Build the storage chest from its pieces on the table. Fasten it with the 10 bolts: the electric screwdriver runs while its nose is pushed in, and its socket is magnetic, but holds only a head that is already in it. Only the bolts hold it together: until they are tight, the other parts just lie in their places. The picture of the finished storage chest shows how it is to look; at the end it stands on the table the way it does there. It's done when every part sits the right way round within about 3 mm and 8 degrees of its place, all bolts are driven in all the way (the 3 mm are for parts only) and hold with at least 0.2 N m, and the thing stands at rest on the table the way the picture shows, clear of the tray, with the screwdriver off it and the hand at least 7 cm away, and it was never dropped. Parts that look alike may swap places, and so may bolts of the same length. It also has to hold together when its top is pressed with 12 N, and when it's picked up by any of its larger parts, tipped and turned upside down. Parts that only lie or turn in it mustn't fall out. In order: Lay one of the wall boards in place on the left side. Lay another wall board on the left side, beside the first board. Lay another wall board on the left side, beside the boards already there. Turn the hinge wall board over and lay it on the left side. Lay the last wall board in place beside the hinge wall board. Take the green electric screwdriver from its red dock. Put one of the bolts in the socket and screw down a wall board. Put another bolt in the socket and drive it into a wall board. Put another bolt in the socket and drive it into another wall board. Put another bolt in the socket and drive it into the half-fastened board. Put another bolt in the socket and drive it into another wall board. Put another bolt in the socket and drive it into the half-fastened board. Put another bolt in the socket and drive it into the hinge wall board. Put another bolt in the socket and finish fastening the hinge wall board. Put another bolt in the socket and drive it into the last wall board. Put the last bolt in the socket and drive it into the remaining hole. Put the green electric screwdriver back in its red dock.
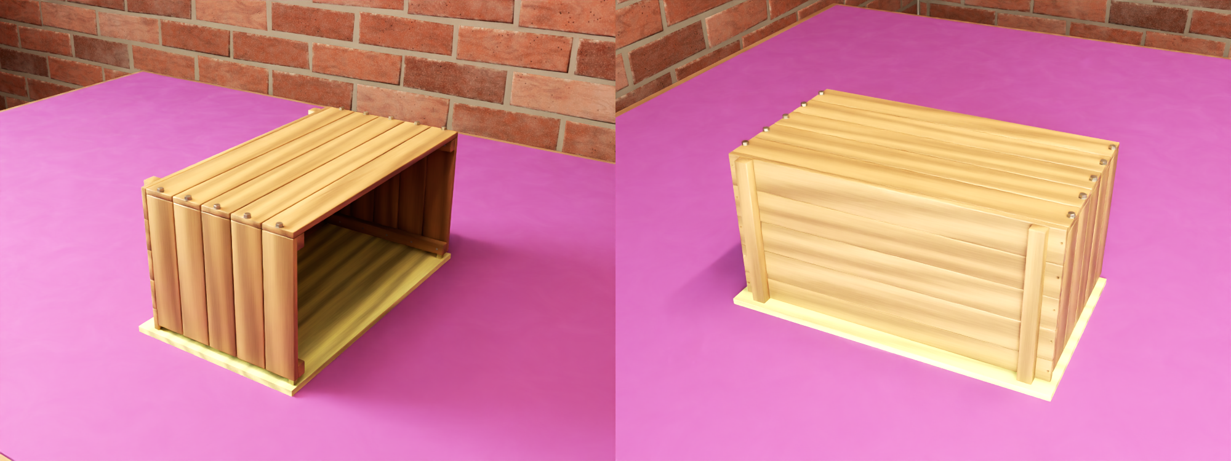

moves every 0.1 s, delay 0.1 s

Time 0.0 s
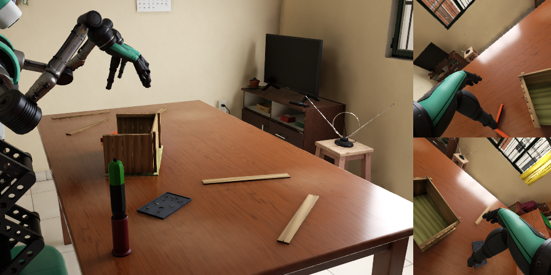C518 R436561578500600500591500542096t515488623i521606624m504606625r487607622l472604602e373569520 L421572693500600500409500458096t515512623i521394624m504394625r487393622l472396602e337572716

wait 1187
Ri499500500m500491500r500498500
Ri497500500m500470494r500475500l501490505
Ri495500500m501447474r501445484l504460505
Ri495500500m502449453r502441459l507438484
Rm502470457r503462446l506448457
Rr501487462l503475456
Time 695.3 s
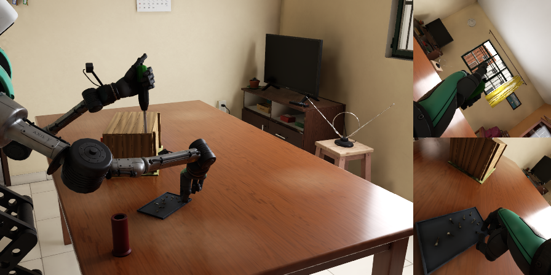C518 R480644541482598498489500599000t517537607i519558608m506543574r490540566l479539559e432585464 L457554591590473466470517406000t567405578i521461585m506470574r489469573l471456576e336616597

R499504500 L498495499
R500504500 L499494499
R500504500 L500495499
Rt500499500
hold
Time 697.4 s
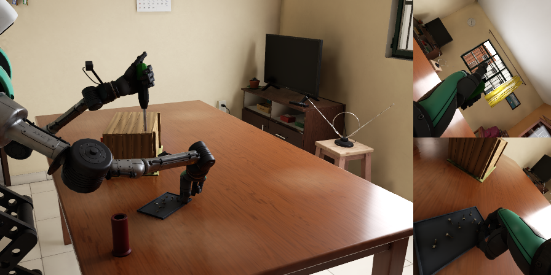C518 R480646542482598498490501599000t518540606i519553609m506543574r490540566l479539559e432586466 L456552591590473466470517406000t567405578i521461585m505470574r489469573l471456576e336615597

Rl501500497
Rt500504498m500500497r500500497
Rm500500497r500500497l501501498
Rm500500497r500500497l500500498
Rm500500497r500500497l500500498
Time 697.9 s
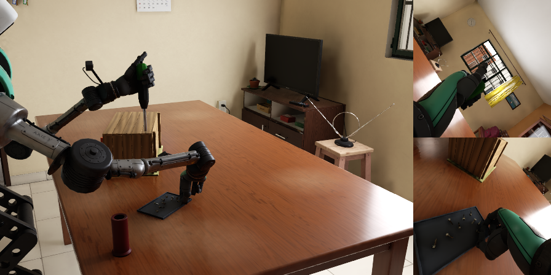C518 R480646542482598498490501599000t518540606i520553608m506543570r490540562l479540556e432586466 L456552591590473466470517406000t567405578i521461585m505470574r489469573l471456576e336615597

Rm500500497r500500497l500500498
Rm500500497l500501498
Rm500500497r500501498l500501498
Rl500501498
Rm500501498r499501498
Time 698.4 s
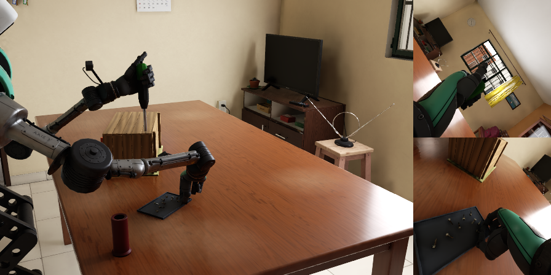C518 R480646542482598498490501599000t518540606i520553608m506543565r491540558l479541552e432586466 L456552591590473466470517406000t567405578i521461585m505470574r489469573l471456576e336615597

Rr499501499l500501499
Rm500501499
Rm500501499r500502499
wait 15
Rt501504498
hold
hold
hold
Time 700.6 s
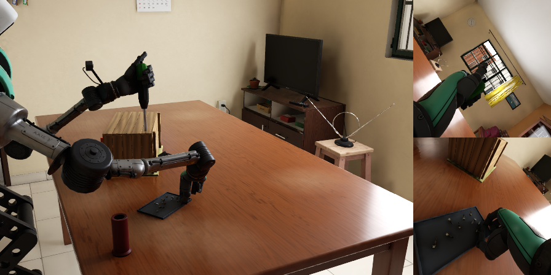C518 R480646542482598498490501599000t518540606i520553608m506545562r490543556l478542551e432586466 L456552591590473466470517406000t567405578i521461585m505470574r489469573l471456576e336615597

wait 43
Rt501504499
Ri500495497
hold
L500496500e501498505
Rt501504498 L500493500
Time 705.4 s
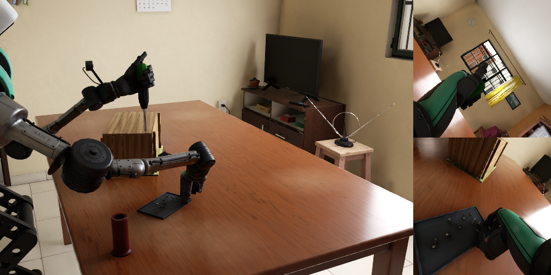C518 R480646542482598498490501599000t519540606i519553608m506545562r490543556l478542551e432586466 L456552591590473466470517406000t567405578i521461585m505470574r489469573l471456576e336615597

R499495499 L500490499
R499488499 L500488498e507495509
R499479501502502504500 L501484497
R499473504503503509500 L501483496500501501500
R498474506503504513500 L504483492500503501500
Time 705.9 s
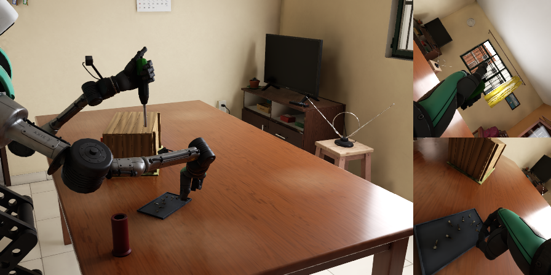C518 R480642542480598498491500600000t519540606i519552608m506545562r490543556l478542551e433585465 L457547590590473466470517406000t567405578i521461585m505470574r489469573l471456576e340613600

R498480506504505516500t500504498 L507484489501503501500e515491508
R498483506504506517500 L509485486501504501500
R498483506505506517500 L510487484500504501500
R498483506504506518500 L511488482500504501500e518493501
R499483507504506518500 L510487481500504500500
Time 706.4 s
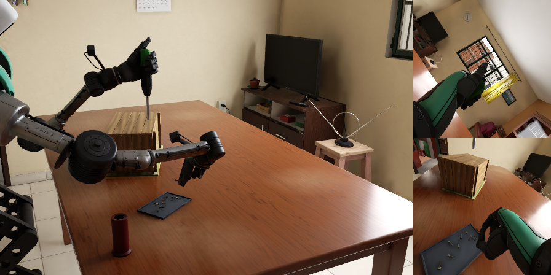C518 R478631546455589508501491600000t519540606i519552608m506545562r490543556l478542551e434582471 L461540584588473461464516408000t567405578i521461585m505470574r489469573l471456576e347610602

R499483507504507517500t500504498 L510486481501504501500
R498483507505507517500 L510486481501505501500e518491501
R497484506505506517500 L510485481500505501500e519489501
R497485505504506517500 L511486482500504501500
R497484505504506517500t500504498 L511485482500504501500e519489499
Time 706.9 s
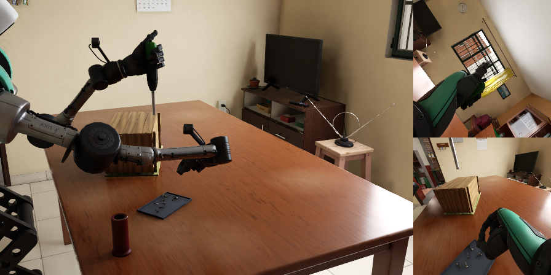C518 R477622550432570521516486598000t518540606i519551607m506545562r490543556l478542551e435579478 L466533574585473454457516411000t567405578i521461585m505470574r489469573l471456576e357606601

R497484504504506518500 L511485481501505501500
R496484505505506518500 L511485482501504500500e518485504
R496484505505506517500 L511485482500504501500e517481508
R496484505504506517500 L511486483500504501500r500499496e516482506
R496484505504506517500t500504498 L511486482501505501500
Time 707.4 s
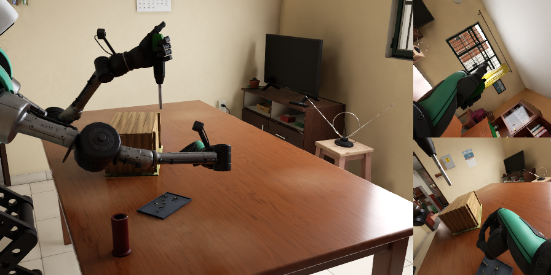C518 R475613553417544534531486594000t518540606i519551607m506545562r490543556l478542551e434580480 L472526565581473448450516415000t567405578i521461585m505470574r489469573l471456576e367599601

R496485506504506518500 L511487481501504501500e516487496
R496485506505506518500 L511485480500504501500m500499495
R496485506505506517500 L510486482500504501500
R496484506505507517500 L508488485501504500500e512488497
R495484506505507518500e489519485 L506490488501503500500i500501497m500499494
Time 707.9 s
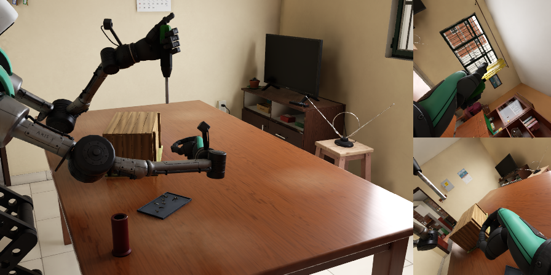C518 R473604556412514546545491589000t518540606i519551607m506545562r490543556l478542551e431587477 L478519555577474442444515419000t567405578i521461585m505470574r489469573l471456576e375592598

R494486506504506518500 L504491490500502501500
R494488504504505515500 L503493493
R495489503504504512500 L502494495501501501500
R498493501502503508500
R499497501
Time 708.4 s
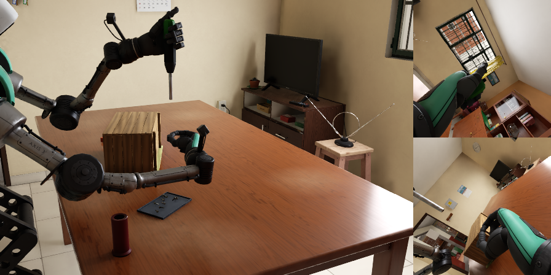C518 R470596559417486554555499584000t518540606i519551607m506545562r490543556l478542551e425596471 L481516550575474439441515421000t567405578i521461584m505470573r489469573l471456576e379588597

Li500501497
hold
hold
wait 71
R499499500501500502500 L499502501500496500500
R499499500502500504500 L500506502500491500500e499508490
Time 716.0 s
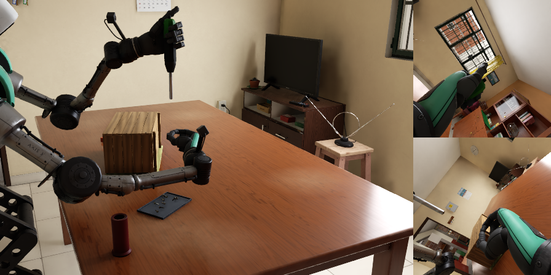C518 R470595560418483555556500583000t518540606i519551607m506545562r490543556l478542551e425596470 L481516550575474439440515421000t567405578i521461584m505470573r489469573l471456576e379588597

R499500500503500506500 L500511502501487500500
R499500500503500507500 L501513503501485500500
R499500500503500506500 L501514504501483500500e500510479
R499499500502500505500 L501513504500482500500e502504485
L501513503500482501500e505497492
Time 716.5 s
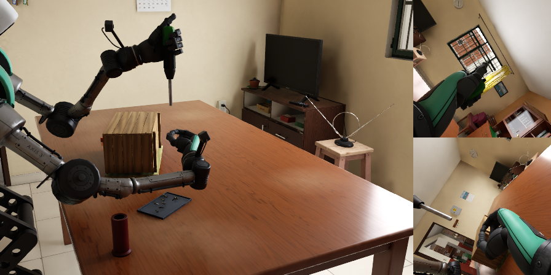C518 R470595560420473554556502583000t518540606i519551607m506545562r490543556l478542551e423598471 L482522553586474457460516410000t567405578i521461584m505470573r489469573l471456576e378593589

L502513503500482501500e507492496
L502516502500483500500e507492498
L502519502501485500500e506492499
L501522502501490500500e503495504
L500522502
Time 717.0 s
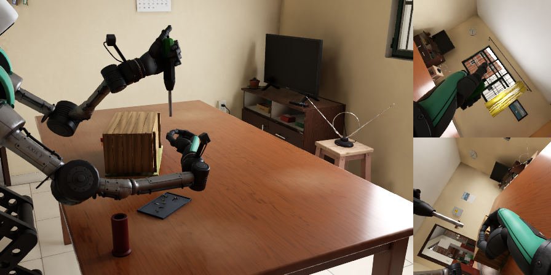C518 R470594560421470554556503583000t518540606i519551607m506545562r490543556l478542551e423599471 L483530556595474484488516402000t567405578i521461584m505470573r489469573l471456576e381591586

R499500500 L500519502500499501500e496504504
L500513501
L500506500
L500502499500500501500
hold
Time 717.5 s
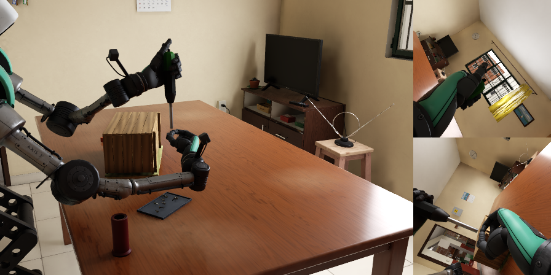C518 R470594560421471554556503583000t518540606i519551607m506545562r490543556l478542551e423598471 L483539556596473488492517402000t567405578i521461584m505470573r489469573l471456576e380592588

hold
hold
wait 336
R499501498500499497500t500503498i501497498m500500501r500500501l500500501 L499498500
R499505495498498492500t500500499i500501499m500498504r500499504l500500503 L499496500
R499508493497496487500t499497500i499505500m500497507r500497506l500499505 L500494500
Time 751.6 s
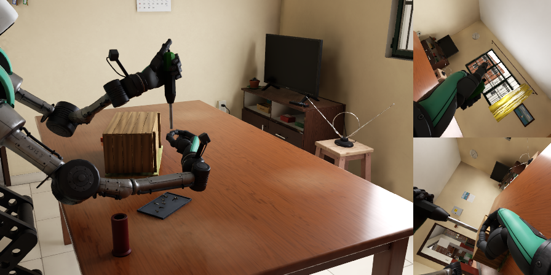C518 R470595559420473553555501584000t518540606i519551607m506545563r490543557l478542551e423598471 L483539556596473488492516402000t567405578i521461584m505470573r489469573l471456576e380592588

R500510491496495484500t499496501i499506501m500498507r500499505l501498504 L500492500
R499511491495494482500m500500504l500499503 L499491500
R500511490495494482500m500500502r500500502 L498489500
R499511491495494482500m500500502r500500502l500500502 L498487501500502501500
R499511491496494481500m500500502r500500502 L498485502500504501500e502495507
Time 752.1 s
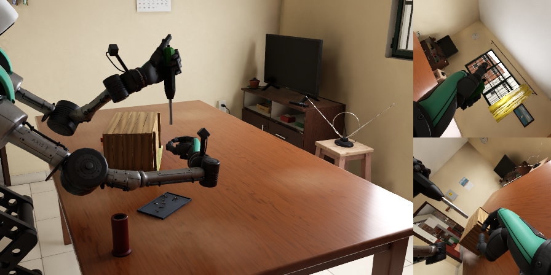C518 R470602554411501546546493588000t517537606i519558608m506542570r490541563l478540557e428592473 L483535556596474488492516402000t567405578i521461584m505470573r489469573l471456576e381591588

R499511490496494481500m500500502r500500502 L497485503500505501500
R499511490495494481500m500501502l500500501 L497487503500506501500
R499510490495495482500r500499501 L496488503500507500500
R498510490495494482500l501499502 L495488504500507500500i500501497
R498510491495494481500m500501501r500500501l501499501 L495488504500507501500
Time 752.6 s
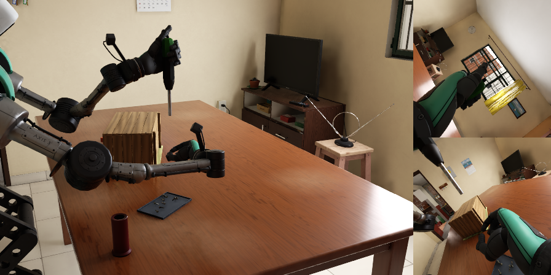C518 R470609549413534536534487593000t517536607i519558608m506543573r490540565l478540559e431588471 L482529558594474478482516403000t567405578i521461584m505470573r489469573l471456576e380590592

R498511492495494481500e503495488 L496488504500507501500
R498511492496494482500 L496489503501507501500e497495513
R498511491496495482500 L496490504500507500500
R497511491496495482500 L497489504500507500500
R496513490495494482500 L497490503500507501500
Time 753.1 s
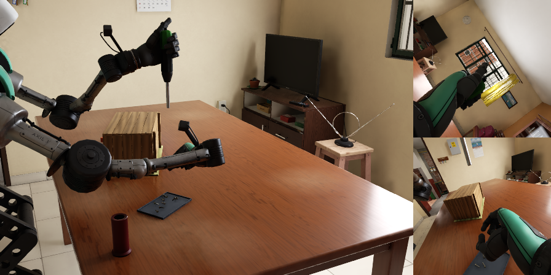C518 R469617544426563524519486597000t517536607i519558608m506544574r490540566l479539560e432586465 L480524559590474467470515406000t567405578i521461584m505470573r489469573l471456576e378589598

R497513490495494482500 L497489503501507501500
R497513491495494481500 L496489503501507501500
R496512491496494481500 L496489503500507501500e497493514
R497512490496495482500 L495488503500507500500
R497513489496495482500 L495489504500507500500
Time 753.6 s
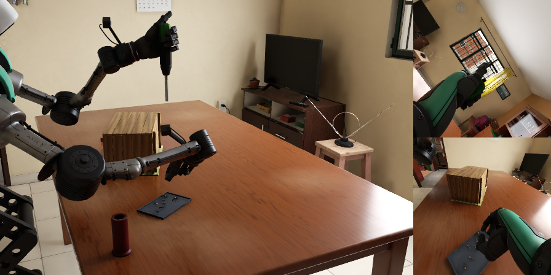C518 R469624539450586511505490599000t517536607i519558608m506544574r490540566l479539560e431587457 L478519561586474456458515410000t567405578i521461584m506470573r489469573l471456576e377586603

R497513490495494482500 L496490503501507501500
R497515491495494482500 L497491503501506501500
R497518491496494483500 L497491502500505500500
R497520492497496487500 L497493502500504500500
R498519495498498493500 L498494501501503501500
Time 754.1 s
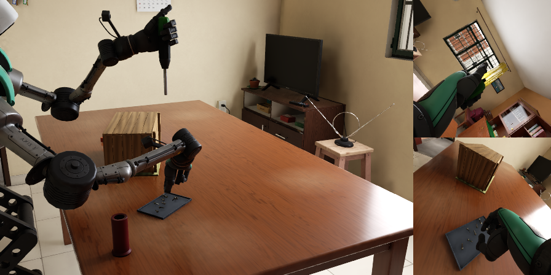C518 R468633533478598500493499600000t517536607i519558608m506544574r490540566l479539560e428587449 L477514562580474447449515415000t567405578i521461584m506470573r489469573l471456576e375584608

R499513497 L499497501501502501500
R499506499500500499500
hold
L499498499
hold
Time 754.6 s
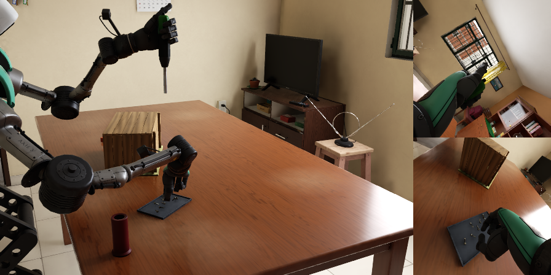C518 R468638532482598498492500600000t517536607i519558608m506544574r490540566l479539560e426589447 L476514562579474445447515417000t567405578i521461584m506470573r489469573l471456576e375583610

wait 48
Rt500502500i500497500
R497502500500499500500t500505500i500495500
R494505499500498500500i500495500
R491507499500497500500t500504500i500495500
R492507500500497500500t500499499i500499499
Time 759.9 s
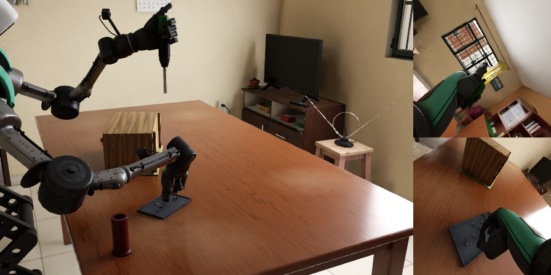C518 R467640532482598498490500600000t517540607i519554609m506544574r490540566l479539560e426589447 L476513562579474445447515417000t567405578i521461584m505470573r489469573l471456576e375583610

R493507500t501502498i501496498m500500499r500500499l500500499
R494507500500498500500t501505497i501494496m500500497r500500497l500500497
R496506500
R498504500m500500497r500500497l501500497
R499504500m500500497r500500497l501501498
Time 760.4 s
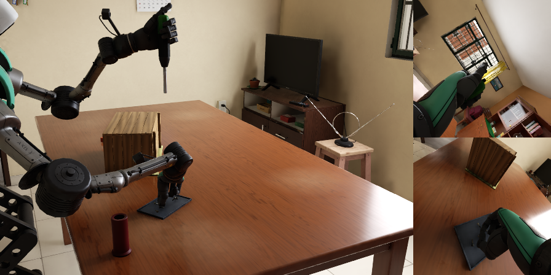C518 R464643532482598497487500599000t517541606i519552608m506544571r490540563l479539557e425590447 L476513562579474445447515417000t567405578i521461584m506470573r489469573l471456576e375583610

R500504500m500500497r500500497l501501498
R500503500m500500497r500500497l500500498
Rm500500497r500500497l500500498
Rm500500497l500500498
Rm500500497r500501497l500501498
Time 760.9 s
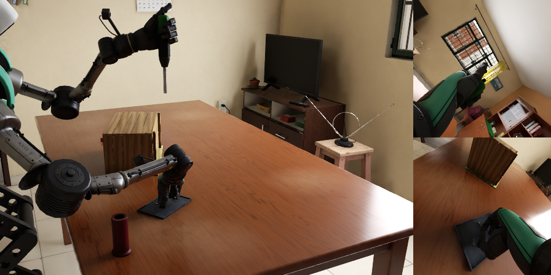C518 R464645532482598498487500599000t517541606i519552608m507544567r490540559l479540553e425591447 L476513562579474445447515417000t567405578i521461584m505470573r489469573l471456576e375583610

Rm500500497
Rm500501498l500501499
Rm500501498r499501499l500501499
hold
Rr499501499
R500500500r500502499
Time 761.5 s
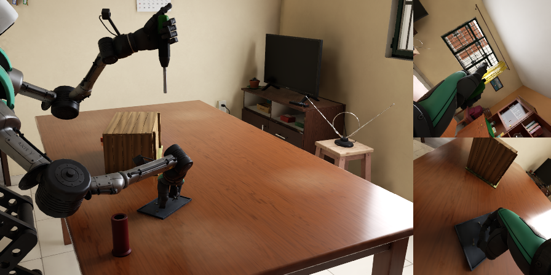C518 R464645532482598497487500599000t517541606i519552608m507545563r490542557l478542551e425591447 L476513562579474445447515417000t567405578i521461584m505470573r489469573l471456576e375583610

R500501498
R500501496
R500501494
R501500493
R500500492
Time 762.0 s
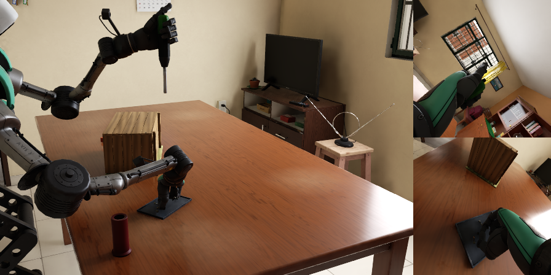C518 R464645531482598497487500599000t517541606i519552608m507545562r490543556l478542551e424591446 L476513562579474445447515417000t567405578i521461584m505470573r489469573l471456576e375583610

R500499491e500496492
R500499491
R500499492
R499499494
hold
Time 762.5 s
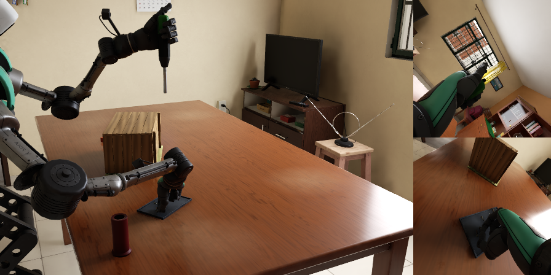C518 R465645527482598498487500599000t517541606i519552608m507545562r490543556l478542551e424590443 L476513562579474445447515417000t567405578i521461584m506470573r489469573l471456576e375583610

hold
hold
hold
hold
hold
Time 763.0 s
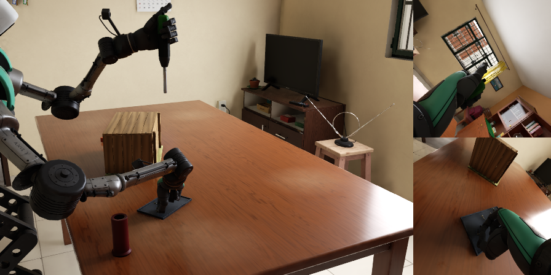C518 R465645526482598497487500599000t517541606i519552608m507545562r490543556l478542551e424589442 L476513562579474445447515417000t567405578i521461584m505470573r489469573l471456576e375583610

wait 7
R500498500
R500491500
R500484500500498500500i501496498m500500501 L500499500
R502480502500493500500t500502499i500499499m500499503r500498502l500499501
R505481504500487500500t500498500i500503500m500499507r500498504l501499503
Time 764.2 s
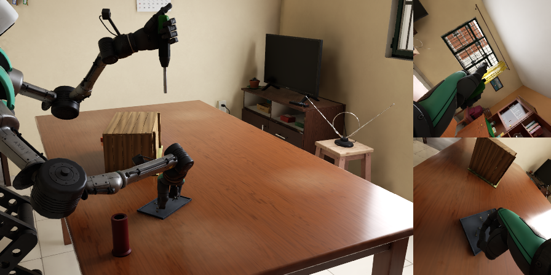C518 R465641526483598497485500599000t517541606i519552608m507545563r490543556l478542551e424588442 L477513562579474445447515417000t567405578i521461584m505470573r489469573l471456576e375583610

R508485507500484500500t500496500i499506500m500499507r500498509l501498507
R509491508500482500500r500499508l501498507 L499498499
R509497508500482500500 L499498499e499497502
R508502506500484500500m500500502
R504508504500490500500r500500501l500500501 L499499500
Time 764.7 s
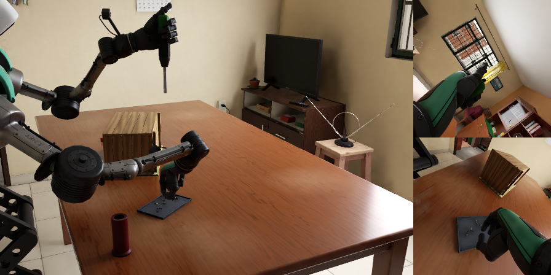C518 R469636529484598493457500590000t517537606i518558608m507544570r490540565l479539559e430586454 L476513562579474445447515417000t567405578i521461584m506470573r489469573l471456576e375583610

R501511502500495500500m499500502
R500507500m499500502
R500502500500500499500m500500502
R500500500m500500502
hold
